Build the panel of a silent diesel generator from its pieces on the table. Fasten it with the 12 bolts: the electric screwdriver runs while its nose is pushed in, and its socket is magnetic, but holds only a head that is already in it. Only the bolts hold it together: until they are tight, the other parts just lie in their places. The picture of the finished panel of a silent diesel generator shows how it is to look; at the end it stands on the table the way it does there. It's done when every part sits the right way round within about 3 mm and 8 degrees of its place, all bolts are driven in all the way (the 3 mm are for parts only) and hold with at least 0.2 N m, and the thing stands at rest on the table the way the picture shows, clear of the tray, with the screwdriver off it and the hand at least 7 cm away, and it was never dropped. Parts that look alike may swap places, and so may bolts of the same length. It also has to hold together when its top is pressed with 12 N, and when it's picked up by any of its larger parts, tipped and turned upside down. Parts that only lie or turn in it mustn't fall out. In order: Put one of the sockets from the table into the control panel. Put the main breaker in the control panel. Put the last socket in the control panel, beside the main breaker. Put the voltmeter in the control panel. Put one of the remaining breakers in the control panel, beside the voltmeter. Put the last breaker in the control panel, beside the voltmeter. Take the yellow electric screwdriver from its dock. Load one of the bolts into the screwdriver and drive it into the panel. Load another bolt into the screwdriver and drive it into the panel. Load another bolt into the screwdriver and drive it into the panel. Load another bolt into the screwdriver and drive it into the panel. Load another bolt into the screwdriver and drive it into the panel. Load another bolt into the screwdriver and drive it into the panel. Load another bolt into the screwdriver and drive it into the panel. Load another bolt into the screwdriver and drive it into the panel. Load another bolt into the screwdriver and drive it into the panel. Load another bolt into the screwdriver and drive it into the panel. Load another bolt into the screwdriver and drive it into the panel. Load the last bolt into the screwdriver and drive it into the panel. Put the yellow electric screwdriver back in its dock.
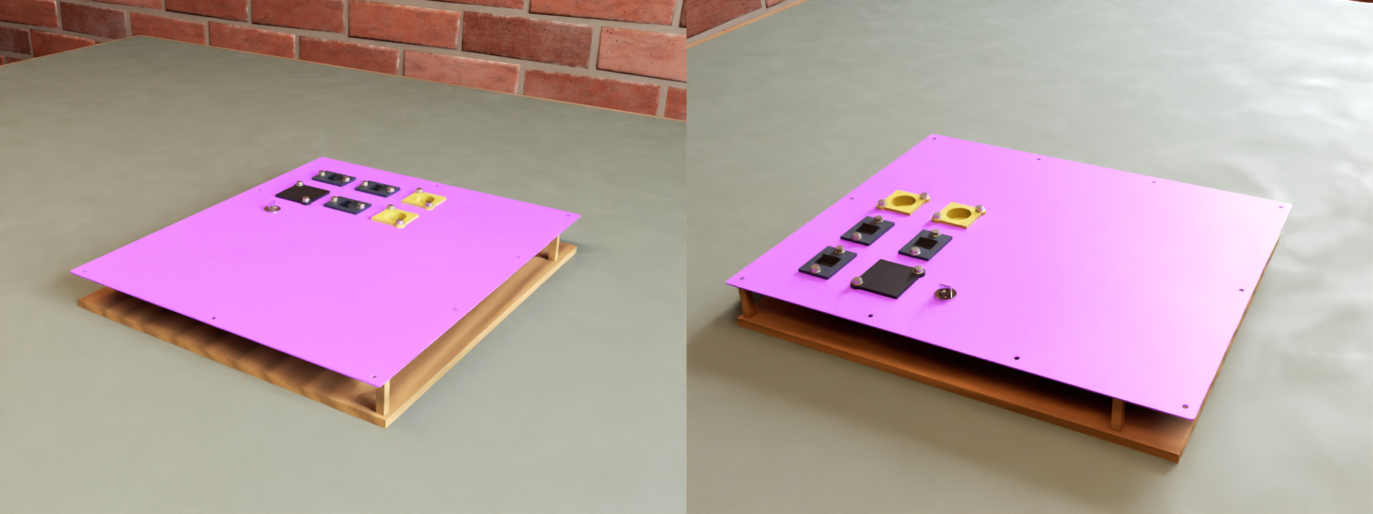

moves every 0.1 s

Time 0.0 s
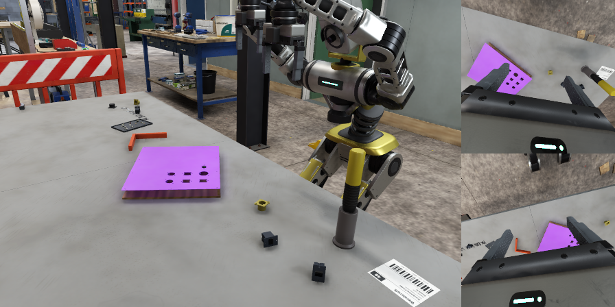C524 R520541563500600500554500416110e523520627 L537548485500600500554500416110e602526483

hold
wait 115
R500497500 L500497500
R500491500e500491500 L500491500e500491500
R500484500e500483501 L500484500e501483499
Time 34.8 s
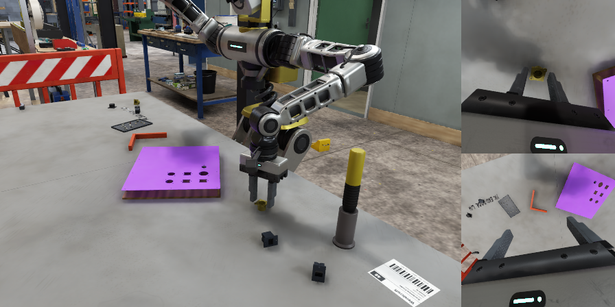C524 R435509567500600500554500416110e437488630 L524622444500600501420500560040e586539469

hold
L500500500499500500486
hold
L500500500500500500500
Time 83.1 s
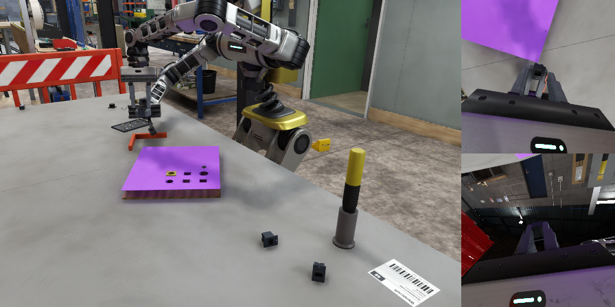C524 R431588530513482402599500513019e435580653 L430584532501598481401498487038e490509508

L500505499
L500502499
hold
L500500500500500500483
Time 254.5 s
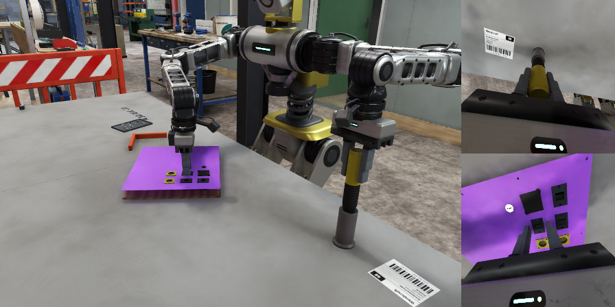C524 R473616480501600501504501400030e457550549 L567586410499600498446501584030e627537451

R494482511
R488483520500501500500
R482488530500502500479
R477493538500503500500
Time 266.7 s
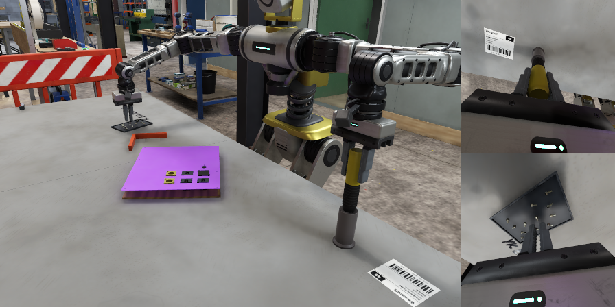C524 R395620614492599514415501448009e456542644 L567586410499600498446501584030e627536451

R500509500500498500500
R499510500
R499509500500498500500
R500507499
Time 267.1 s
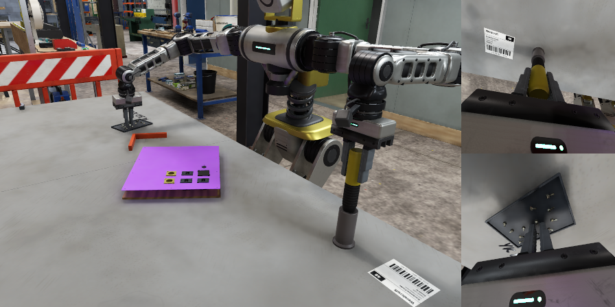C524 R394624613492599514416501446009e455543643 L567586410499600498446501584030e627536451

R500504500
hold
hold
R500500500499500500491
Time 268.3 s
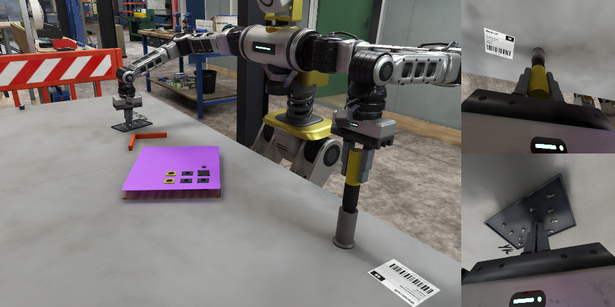C524 R394625613492599513416500446002e455544643 L567586410499600498446501584030e627536451

hold
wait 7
R500497500 L500496501
R500492500 L500491500
R501483499 L499481499e497504497
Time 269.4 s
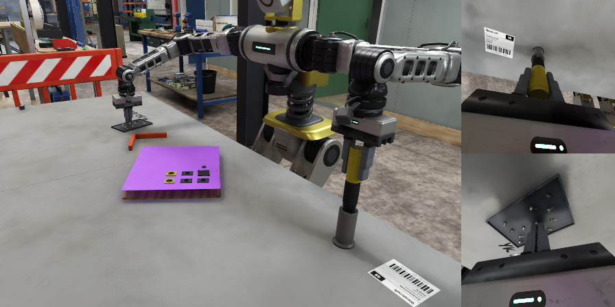C524 R394622613492599513416500446002e455543643 L567584410499600500446500584030e627536451

R504476496499499499500e503491505 L499471498
R511475487497498497500 L499463499e494501495
R518480478495498494500 L499459501
R527490468492497492500 L495462506500502500500
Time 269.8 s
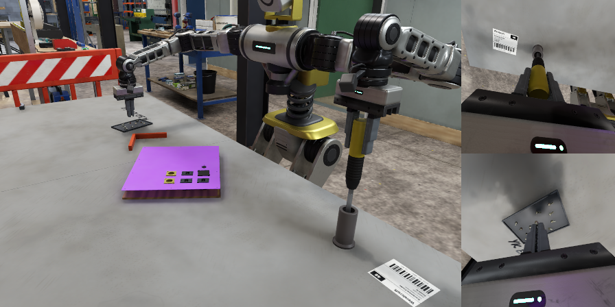C524 R399613608495599509417501444002e457540645 L567570410499600499446500584030e624537449

R533496461490496490500 L490468512500505500500
R537500457489496489500 L481479521500508500500
R536500454488496489500 L473488529500510500500
R536500452487496489500 L467495535500512500500e485500488
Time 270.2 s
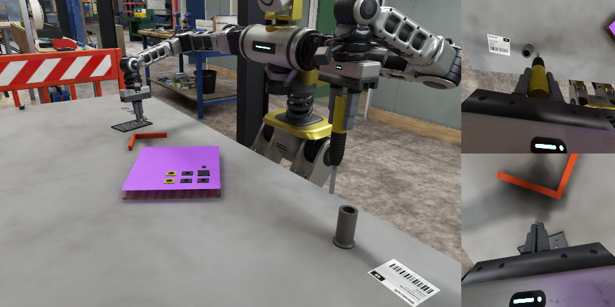C524 R415612588512599491422504438002e456541644 L557560420499600499457500590030e620535445

R537500452487495489500e494502492 L465498538500513500500
R537500454487495490500 L464499538500514500500e478498485
R537499455487496490500e494502492 L465500538500514500500
R537499455487496490500 L465500537501514500500
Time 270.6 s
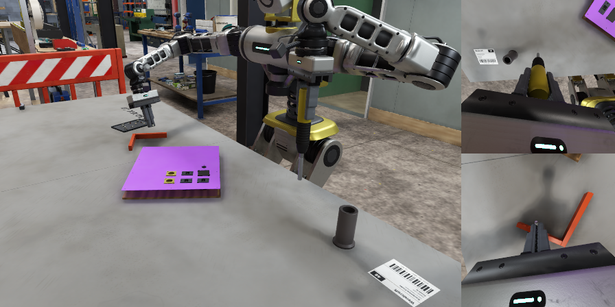C524 R431612568527593474427503432002e454543641 L543560436500600499476501597030e611534439

R535496454487496491500 L464497537501514500500
R536498455487496491500 L464498538500514500500
R536498455486497491500 L463499539500514500500
R536498454486497491500 L463499538501513500500
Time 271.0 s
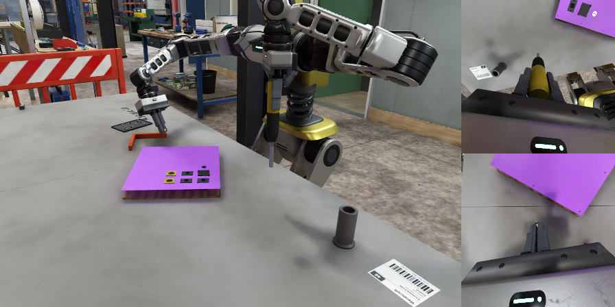C524 R446611548540582459430498428002e451546636 L528560453500600499497501600030e594531432

R536498454486497491500e491511481 L464499536501513500500
R536498455486497491500 L465499536500514500500
R537497457486497492500 L465498538500514500500e448489499
R537497457486497492500e495519479 L464497539500514501500e449483504
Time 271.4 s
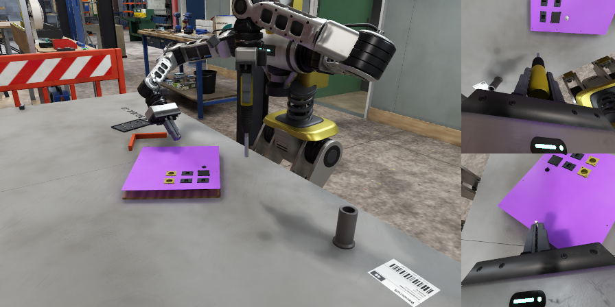C524 R461610529552567447433492426002e447552627 L513560468500600500517500599030e572528429

R535496457486497492500 L464497538500513501500
R534495455485498492500 L464498537501513500500
R533496455485498492500 L464500537501514500500e449491515
R531496458486499493500 L467499534500513500500
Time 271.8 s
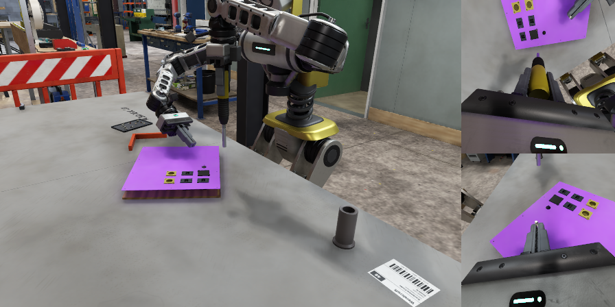C524 R474608512560550438435485425002e446562616 L499560483501600500534500594030e549523434

R528497463488499494500 L472500530500511501500
R521498473491499496500 L480500522500508501500
R513499482494500498500 L487500514500505500500
R506499491 L494499507
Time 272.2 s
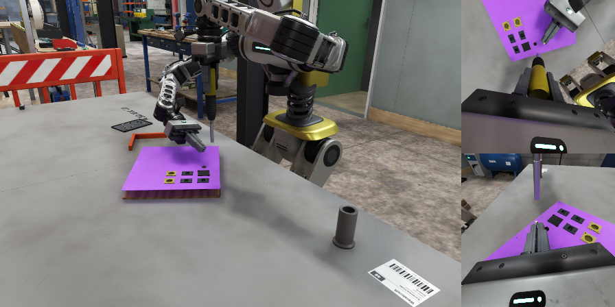C524 R484607499564536432435479427002e448571607 L490560493501600500546500589030e537521440

hold
hold
hold
hold
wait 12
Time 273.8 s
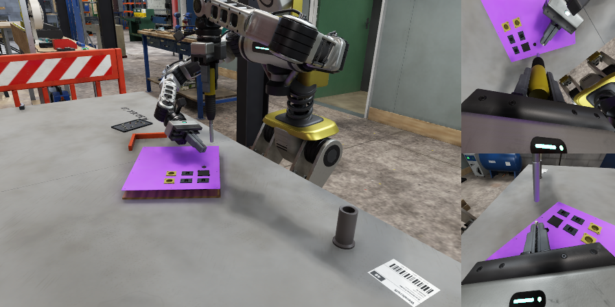C524 R484607499564536432434479427002e448571607 L490560493500600500546500589030e536521441

L499499502
L497500505
L495500509
L494502511
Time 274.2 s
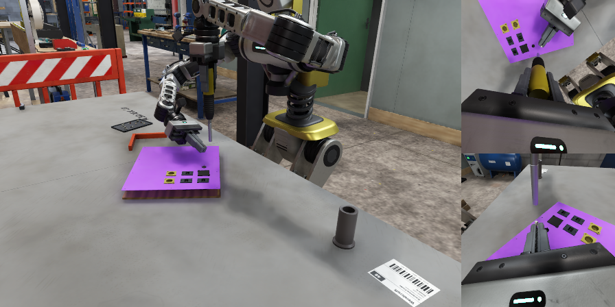C524 R484607499564536432434479427002e448571607 L489560495501600500546500589030e534521442

L494503511
L496503509
L497502506
hold
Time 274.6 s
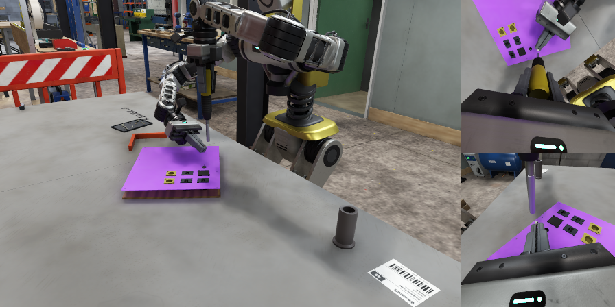C524 R484607499564536432435479427002e448571607 L487562499500600500546500589030e531521444

hold
hold
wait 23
L499501501
L496503502
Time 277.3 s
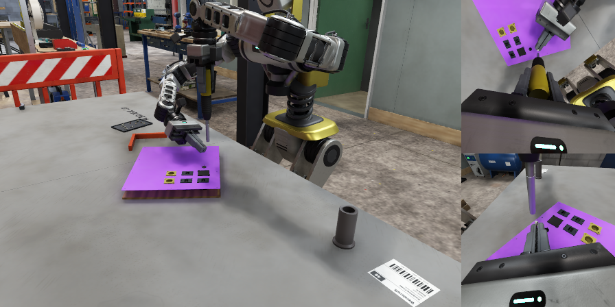C524 R484607499564536432435479427002e448571607 L487562499500600500546500589030e531521444

L493504502
L493505501
L495505501
L498504501
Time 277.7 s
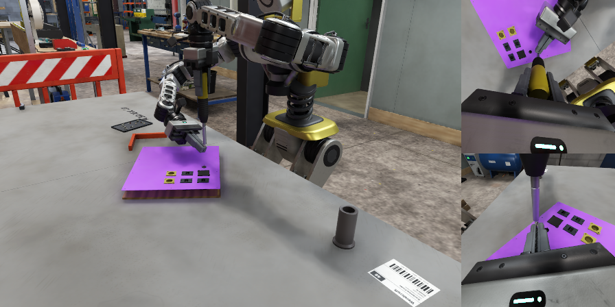C524 R484607499564536432434479427002e448571607 L484564500501600500546500589030e529522445

L499502500
L500502500
L500502500
L501501501
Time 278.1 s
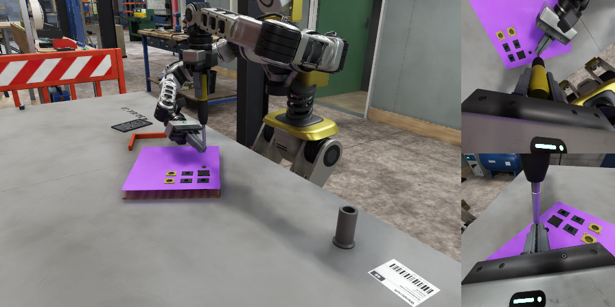C524 R484608499564537432435479427002e448571607 L484565500501600500546500589030e529523445

L501500501500500501500
L501500501
R500499500502500497500
R501499500506500494500 L500500501
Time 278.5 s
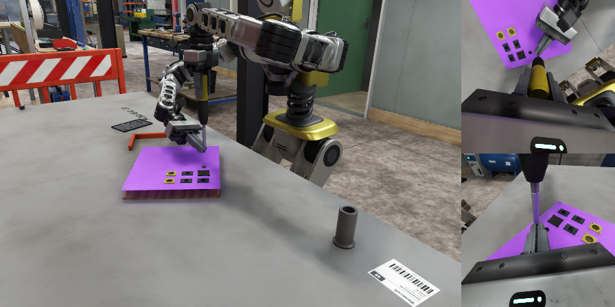C524 R484608499564536433434481427002e448571607 L484565500500600499546501589030e529523445

R501499501510500492500
R501499501511500491500
R500499501509500493500 L499499500
L499499499
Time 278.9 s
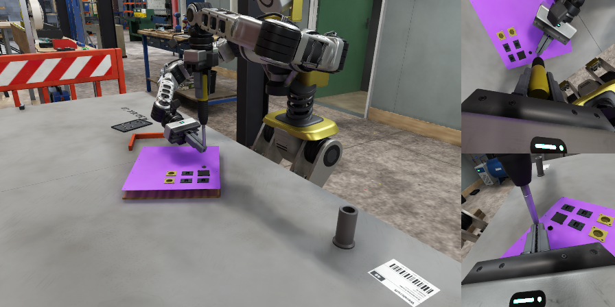C524 R484607500569538438433499426002e447569604 L484565500500600499546501589030e529523445

L500499499501489500500
R501500500 L500500499501468500500
L500499500500453500500
L500499500500448500500
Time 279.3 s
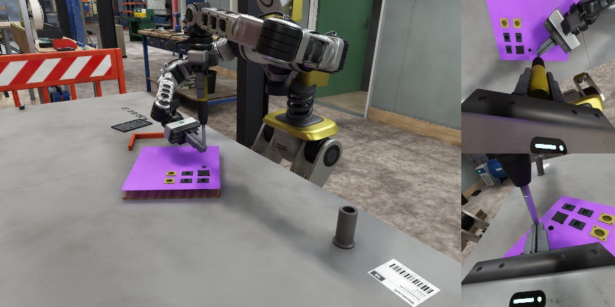C524 R484607500569538438433500426001e447569604 L484565500500600500508500600030e529522445

L500499500500448500500e504490500
L500500499500448500500
L500499500500471500500
L500500501500511500500
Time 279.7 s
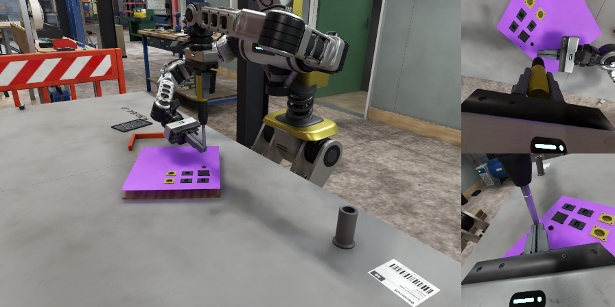C524 R484607500569538438433500426001e447569604 L484565499500600500446500584030e531518445

L500500501500541500500
L500500501500552500500
L500500501500553500500
L500500501501552500500
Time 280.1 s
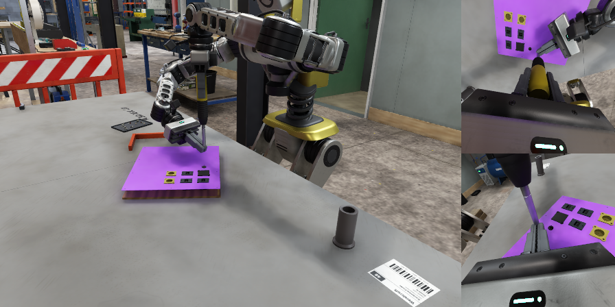C524 R484607500569538438433500426001e446569604 L484566500500600500501500600030e529522445

L500500500501541500500
L500500500501521500500
hold
hold
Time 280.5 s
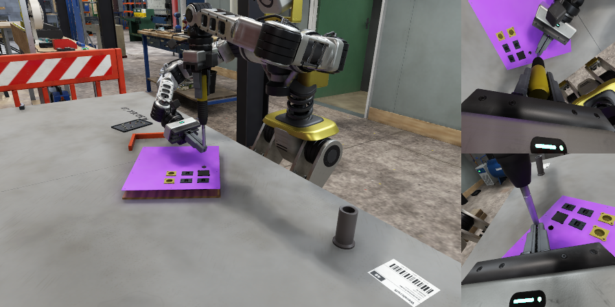C524 R484607500569538438433500426002e446569604 L484566500500600500546500589030e529524445

hold
hold
R500500500500500500514
R500500500500500500510e498497499
hold
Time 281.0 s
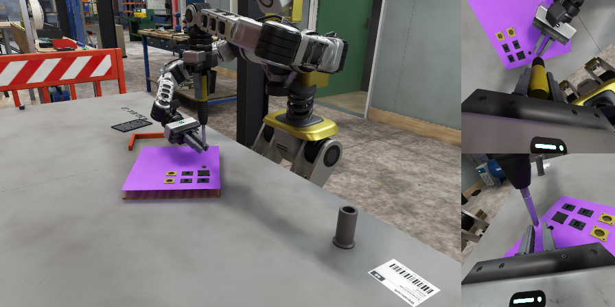C524 R484607500569538438433500425012e446569604 L484566500500600500546499589030e529524445

hold
R500500500 L500498500
hold
hold
L500497500
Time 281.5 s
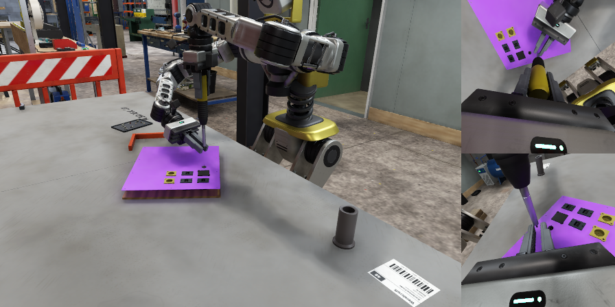C524 R484607500569538438433500426012e446568603 L484566500500600500546499589030e529524445

L501494500
L501491500
L501489500e501491501
L501493497
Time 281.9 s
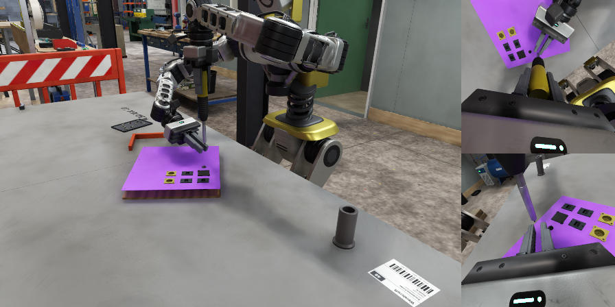C524 R484607500569538438433500425012e446568603 L484562500500600500546499589030e529522445

L501499493
L503504484
L504507475
L506510466
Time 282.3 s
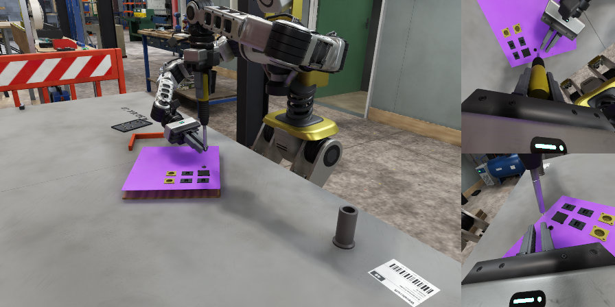C524 R484607500569538438433500426012e446568603 L485565492500600501546499589030e534523442

L507513459
L507515457
L505517459
L503515467
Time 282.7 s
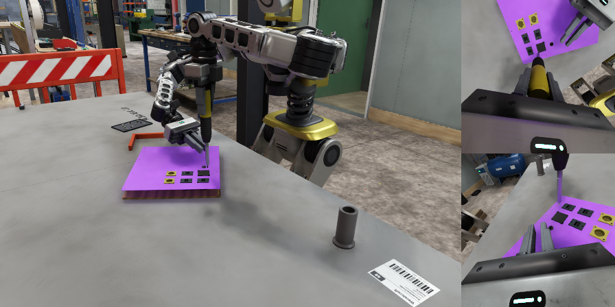C524 R484607500569538438433500426012e446568603 L488572474500600501546499589030e545529435

L503512477
L502508487
L501505494
L500503499
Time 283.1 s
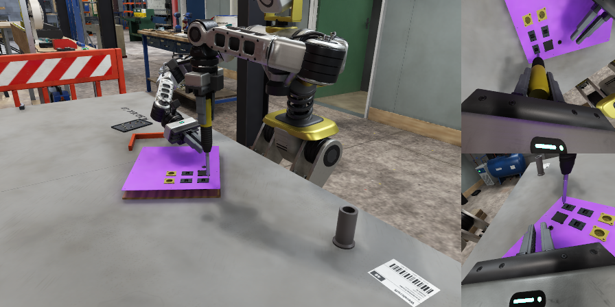C524 R484607500569538438433500426012e446568603 L488575469500600501546499589030e550531433

hold
hold
hold
hold
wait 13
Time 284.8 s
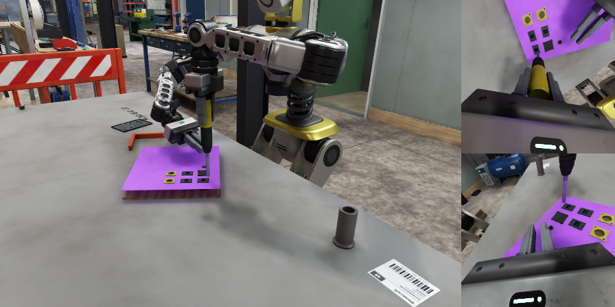C524 R484607500569538438433500426012e446568603 L488575469500600500546499589030e550531433

hold
hold
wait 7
R498500502500500501497 L500499499
R495501507500500503507
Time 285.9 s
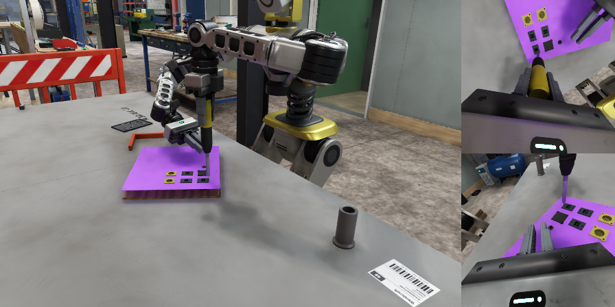C524 R484607500569539438433500426007e446568604 L488575469500600500546499589030e550531433

R488502514500499506500 L500500499
R480503523501498510500 L500501499
R473504532501497514500
R468504539502496517500 L500501500
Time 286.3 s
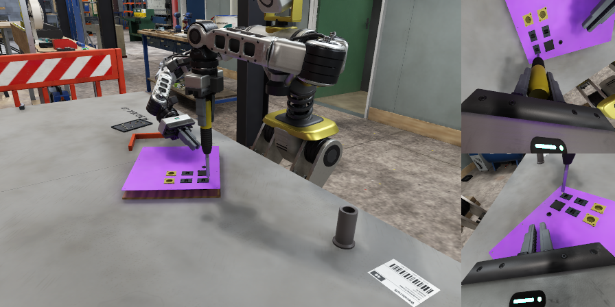C524 R478609507565547440435493424009e445563612 L488576469500600500546499589030e550532433

R464504542502495518500 L500501501
R462504542503495519500 L500501500
R462504542503494519500
R462504543504493518500 L499500500
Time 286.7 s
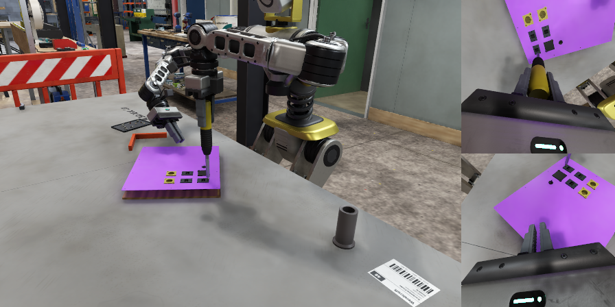C524 R461610527552567447446478419009e447554625 L488577469500600501546499589030e550532433

R463503544504493518500e506481524
R463503544504493518500 L501500502e501498500
R464503543505492517500
R464503543506492517500 L500498500
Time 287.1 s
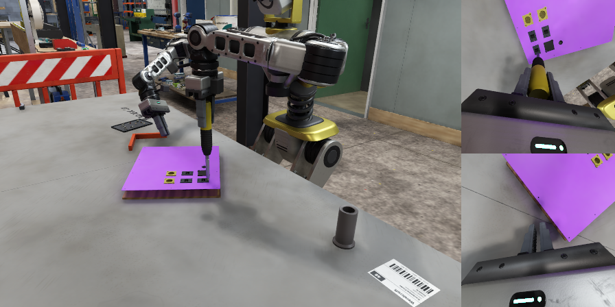C524 R447612544539580455459471413009e450548635 L488577469500600500546500589030e550532433

R464502543506492517500 L499499498
R463501544506491516500 L501500499
R463501544507491516500 L502500500
R463501544508491516500
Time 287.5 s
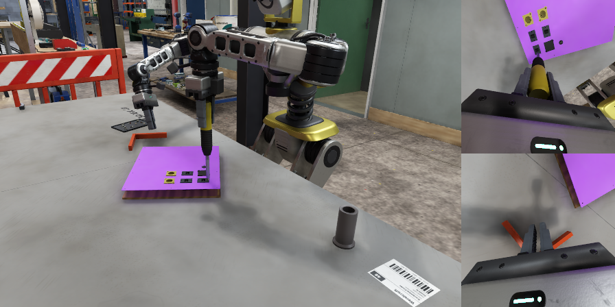C524 R431612562524591466478471407009e455544642 L488577469500600500546500589030e550532433

R463501544508490516500 L500499500
R462501545509490515500e508492510 L500500500
R462501545509490514500
R463501544510490514500
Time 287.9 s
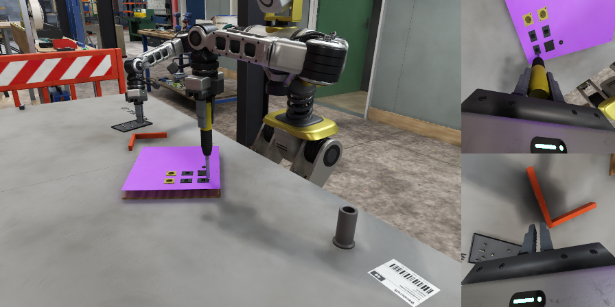C524 R413613584504598482500482402009e458541646 L488577469500600500546500589030e550531433

R464503542510491514500
R466505540509491512500
R472509534508492510500
R481512524506495507500
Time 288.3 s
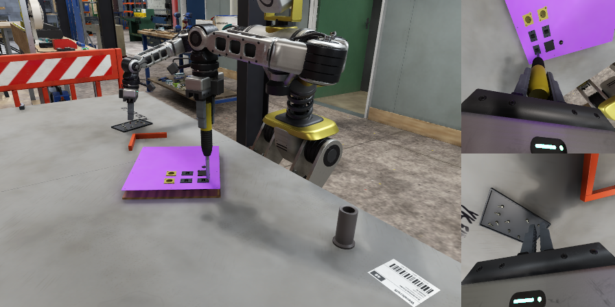C524 R400615601488599494515496401009e460541648 L488577469500600500546500589030e550531433

R489512514504497504500
R496510505
R499507501500500501500
hold
